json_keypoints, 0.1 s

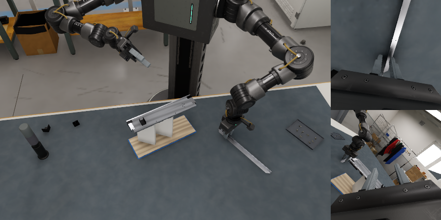R 455 -10 345, 42 91 0, 45 -21 87, 48. L 433 394 13, 0 0 -100, 89 -46 0, 21. Base. Camera 1206 389 1099, -57 -23 -78, -38 92 1
{"right": {"points": [404.2, -118.9, 345.3, 439.2, -2.8, 316.1, 469.9, -17.0, 374.6]}, "left": {"points": [433.1, 394.3, 133.4, 451.0, 384.9, 13.4, 414.7, 403.6, 13.4]}, "base": [0.0, 0.0, 0.000]}

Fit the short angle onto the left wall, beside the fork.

{"right": {"points": [404.2, -119.0, 345.2, 439.2, -2.9, 316.1, 469.8, -17.2, 374.6]}, "left": {"points": [432.3, 393.8, 134.2, 448.0, 386.4, 14.2, 417.9, 401.9, 14.1]}}
